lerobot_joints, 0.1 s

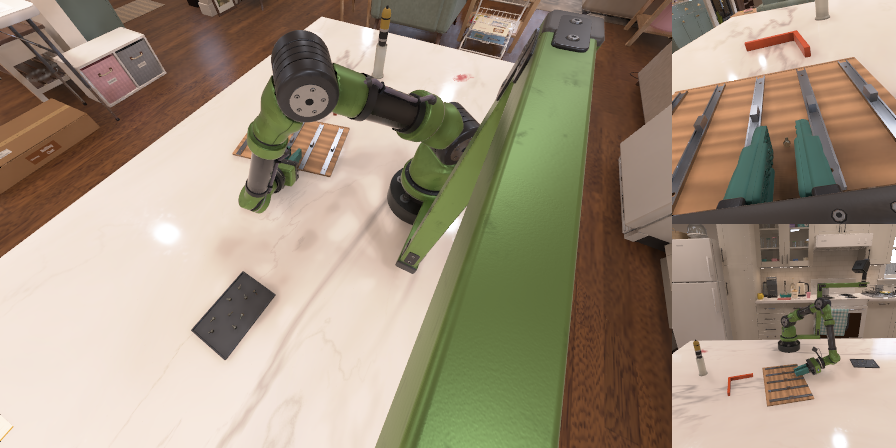R joints -47 57 -13 103 -81 91 -51, 372 42 30, 20 -94 -27, -98 -21 -1, 22. Camera 12 442 530, 24 -44 -87, -88 -48 0
{"j1.pos": -47.4, "j2.pos": 56.6, "j3.pos": -12.8, "j4.pos": 103.0, "j5.pos": -80.9, "j6.pos": 91.4, "j7.pos": -51.1, "grip.pos": 24}

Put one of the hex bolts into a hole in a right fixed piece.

{"j1.pos": -47.1, "j2.pos": 56.6, "j3.pos": -12.6, "j4.pos": 103.1, "j5.pos": -80.7, "j6.pos": 90.9, "j7.pos": -51.0, "grip.pos": 24}
